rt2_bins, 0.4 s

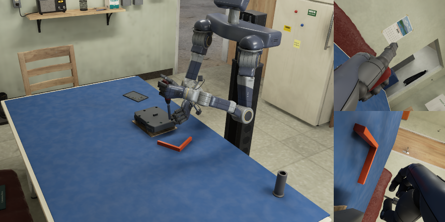R 515 148 858, 89 -22 -39, 25 97 1, 7, tips 17 31 107, 18 63 108, 6 43 73, -10 40 64, -22 40 58. L 547 87 1072, 23 -95 21, -96 -25 -10, 0, tips 68 -94 79, 22 -47 90, 5 -37 80, -11 -31 68, -28 -39 73. Base. Camera 1361 1496 1728, -46 -76 -45, -86 51 2

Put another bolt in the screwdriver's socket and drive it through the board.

0 120 97 133 145 162 130 253 129 132 125 129 124 126 128 128 126 128 128 127 129 128 127 133 108 136 124 125 108 254 128 128 128 128 128 128 128 128 128 128 128 128 128 128 128 128 128 128
